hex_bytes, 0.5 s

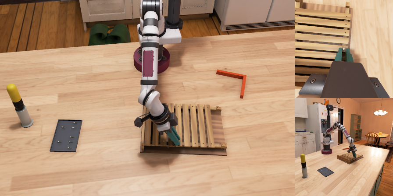R 107 942 660, 42 91 -2, -4 0 -100, 11. Camera 995, 0 74 68, 100 0 0

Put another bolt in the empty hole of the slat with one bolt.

82E80176C800800800DC8
